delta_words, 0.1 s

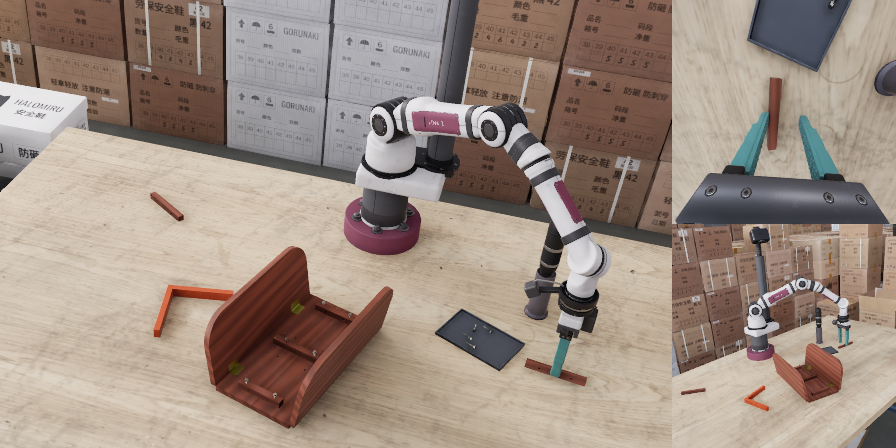R 502 1171 1205, 0 100 0, 38 0 92, 44. Camera 1195, 4 59 81, 100 -7 0

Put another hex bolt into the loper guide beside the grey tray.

R right 1 up 4 away 5 tipaway 0
